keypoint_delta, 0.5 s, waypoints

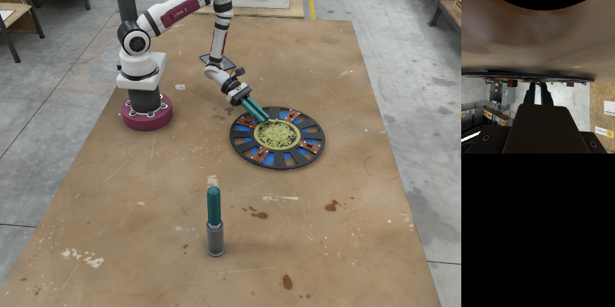R 112 776 987, 69 39 -61, 67 -5 74, 11. Camera 1563, 0 69 72, 100 0 0

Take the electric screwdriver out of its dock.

R500479500496500496502500503
